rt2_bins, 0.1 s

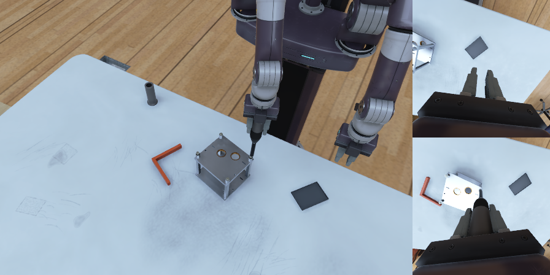R 443 30 1073, 3 2 -100, -35 94 1, 38. L 402 295 1050, 0 0 -100, -7 100 0, 22. Base. Camera 1037 190 1863, -50 -29 -81, -49 87 0

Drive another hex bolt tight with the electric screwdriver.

0 128 128 128 128 128 128 255 128 128 128 128 128 128 196 128 128 128
